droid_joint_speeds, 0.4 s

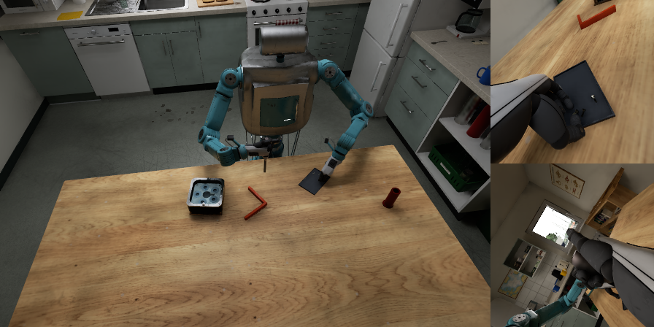R joints 40 28 -18 97 128 -69 39, 449 -88 1094, -63 73 28, 74 67 -9, 0, tips 67 95 79, 21 31 70, 5 32 60. L joints 30 45 -38 111 55 -63 7, 445 176 760, -17 -11 -98, -79 61 7, 6, tips 18 -32 107, 18 -62 108, 6 -44 74. Torso joints 251. Base. Camera 1314 -293 1902, -66 6 -75, 12 99 -3

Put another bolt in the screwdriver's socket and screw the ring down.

[0.00, 0.00, 0.00, 0.00, 0.00, 0.00, 0.00, 1.00, 0.000, 0.000, 0.000, 0.000, 0.000, 0.000, 0.000, 0.000, 0.000, -0.01, 0.00, 0.00, -0.01, -0.01, 0.01, 0.00, 0.99, 0.000, -0.009, -0.004, 0.001, 0.008, -0.006, 0.000, 0.000, -0.006, 0.000, 0.000, 0.000, 0.000]
